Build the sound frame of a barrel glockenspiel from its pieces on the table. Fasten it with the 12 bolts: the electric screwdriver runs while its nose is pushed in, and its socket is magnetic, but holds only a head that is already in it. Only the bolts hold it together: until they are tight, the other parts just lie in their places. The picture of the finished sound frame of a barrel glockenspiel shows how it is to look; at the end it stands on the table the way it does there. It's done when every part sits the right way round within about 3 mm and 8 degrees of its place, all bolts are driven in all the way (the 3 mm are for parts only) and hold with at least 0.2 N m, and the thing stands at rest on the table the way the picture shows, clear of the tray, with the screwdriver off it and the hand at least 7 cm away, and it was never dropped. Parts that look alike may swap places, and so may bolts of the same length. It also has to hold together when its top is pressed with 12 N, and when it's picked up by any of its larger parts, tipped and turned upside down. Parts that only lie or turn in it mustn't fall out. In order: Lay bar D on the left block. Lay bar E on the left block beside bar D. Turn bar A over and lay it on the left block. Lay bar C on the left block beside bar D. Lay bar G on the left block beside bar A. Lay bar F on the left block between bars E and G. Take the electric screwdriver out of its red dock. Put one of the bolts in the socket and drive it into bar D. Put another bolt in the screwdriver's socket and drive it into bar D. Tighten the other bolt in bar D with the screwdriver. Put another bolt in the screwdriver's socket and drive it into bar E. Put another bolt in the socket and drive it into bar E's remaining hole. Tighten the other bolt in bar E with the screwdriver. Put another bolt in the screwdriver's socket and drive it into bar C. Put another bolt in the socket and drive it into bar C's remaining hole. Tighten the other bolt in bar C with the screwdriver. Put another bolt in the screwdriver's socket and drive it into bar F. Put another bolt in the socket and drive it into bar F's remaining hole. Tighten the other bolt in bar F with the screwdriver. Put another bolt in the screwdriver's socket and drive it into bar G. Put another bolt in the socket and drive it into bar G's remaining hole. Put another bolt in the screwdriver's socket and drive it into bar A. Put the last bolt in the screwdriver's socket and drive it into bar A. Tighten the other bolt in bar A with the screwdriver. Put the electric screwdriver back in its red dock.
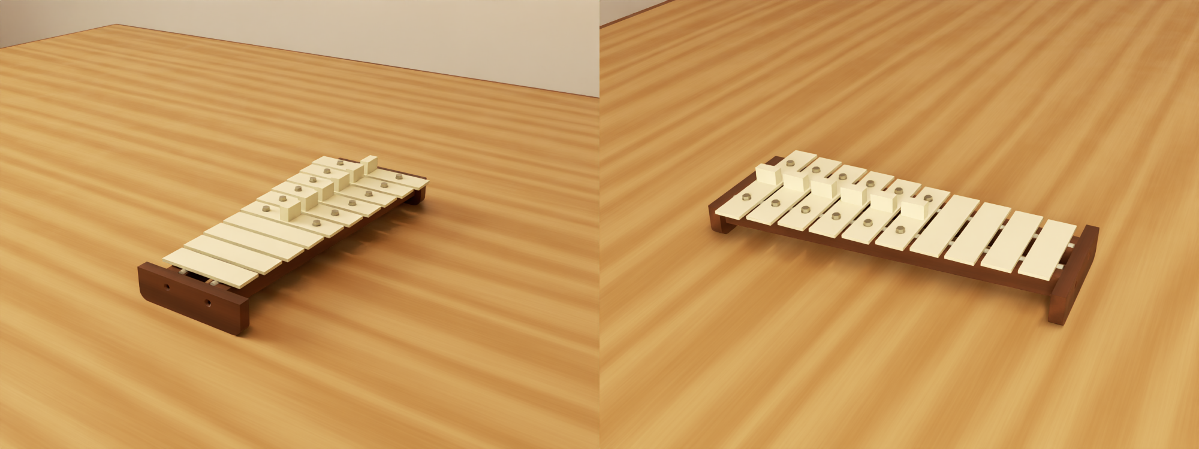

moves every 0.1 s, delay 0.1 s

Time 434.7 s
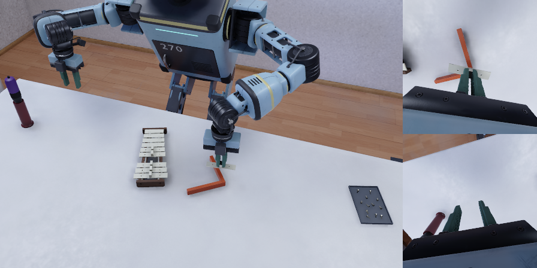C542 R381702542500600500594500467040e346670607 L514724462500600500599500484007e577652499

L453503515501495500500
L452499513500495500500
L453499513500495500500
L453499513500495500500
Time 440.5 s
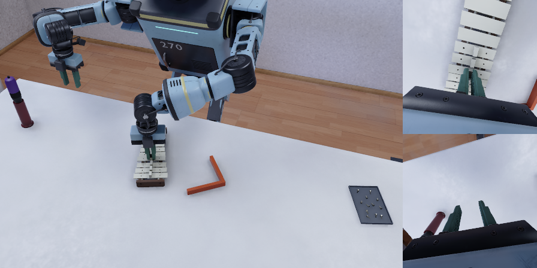C542 R381702542500600500594500467040e346670607 L460734477500600500600500504007e532659495

L501502500
L500501500500500501500
hold
hold
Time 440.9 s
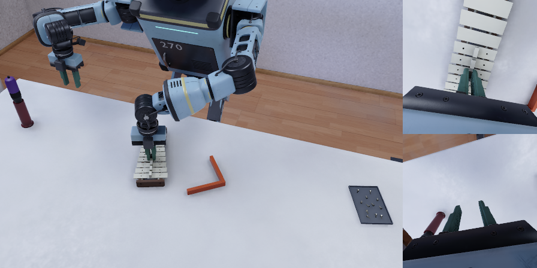C542 R381702542500600500594500467040e346670607 L460734477499600500600501504007e533660495

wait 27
L501499500
L501499500500500499500
hold
hold
hold
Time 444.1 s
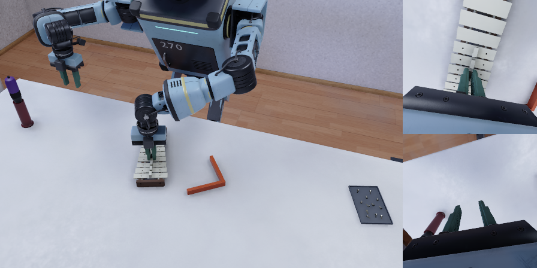C542 R381702542500600500594500467040e346670607 L460734477500600500600500504007e532660495

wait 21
L500500500500500500514
L500500500500500500513
hold
hold
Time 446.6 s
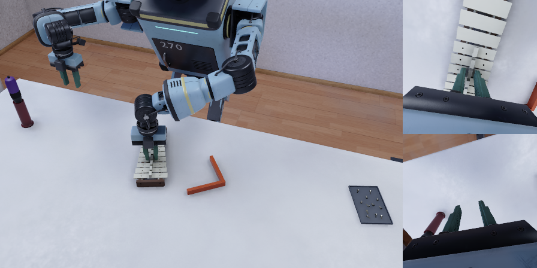C542 R381702542500600500594500467040e346670607 L460734477500600500600500504020e532660495

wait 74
R500500500500500500522
R497499498500498500500 L500497500
R492497495500495500500 L500492499
R484495489500490500500e500495496 L502484499
R477493484500485500500e499491495 L504478500
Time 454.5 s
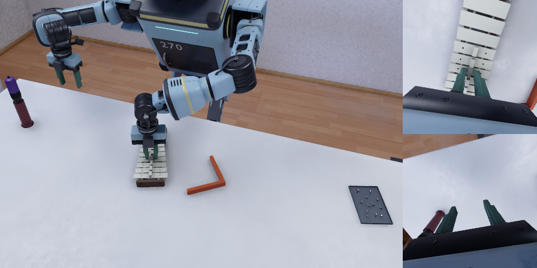C542 R379702541500600500596500472062e346669606 L460732476500600500600500504020e533658494

R469490480500481500500 L514479502
R463487476500477500500e501490488 L528485505e530486497
R461486473500475501500 L538491505
R460487472499474501500e503485481 L545497506
